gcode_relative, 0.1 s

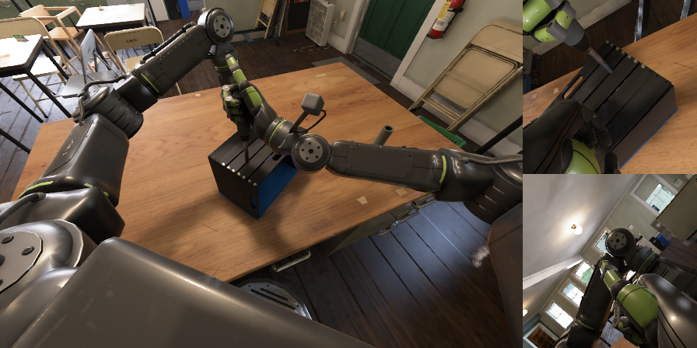R 377 240 395, -34 94 10, 93 32 16, 0, tips 64 95 80, 22 34 63, 6 32 58, -11 29 54, -28 42 70. L 513 272 236, 14 26 -96, 46 84 30, 2, tips 17 -34 106, 18 -60 108, 6 -43 74, -10 -40 66, -22 -39 59. Base. Camera 92 27 612, 56 20 -81, 35 -94 0

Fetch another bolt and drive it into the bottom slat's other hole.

T1 G91 G1 X0.0 Y0.0 Z2.0
T2 G91 G1 X0.0 Y0.0 Z0.0 A0.0 B0.0 C0.0 S2.0
